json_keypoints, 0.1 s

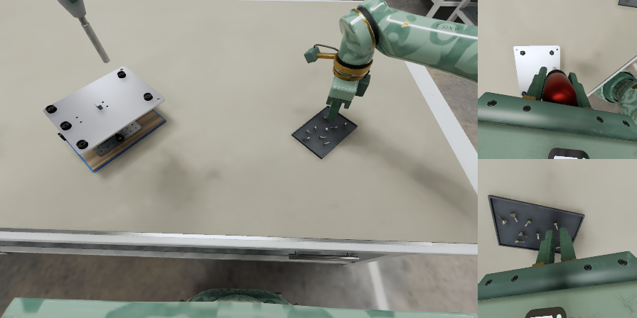R 588 -223 33, -3 -8 -100, 93 -37 1, 11. L 549 247 318, 17 -22 -96, -81 -58 -1, 36. Base. Camera 197 2 456, 51 1 -86, 3 -100 0
{"right": {"points": [591.7, -213.2, 152.5, 574.2, -217.5, 32.9, 602.7, -228.8, 33.0]}, "left": {"points": [528.8, 273.1, 433.6, 526.4, 230.4, 318.0, 571.8, 262.9, 318.6]}, "base": [0.0, 0.0, 0.000]}

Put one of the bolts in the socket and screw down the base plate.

{"right": {"points": [591.2, -214.2, 140.8, 573.8, -218.5, 21.2, 602.3, -229.8, 21.4]}, "left": {"points": [528.7, 272.9, 434.7, 540.9, 240.6, 319.3, 557.2, 252.2, 319.5]}, "base": [0.0, -0.2, 0.000]}
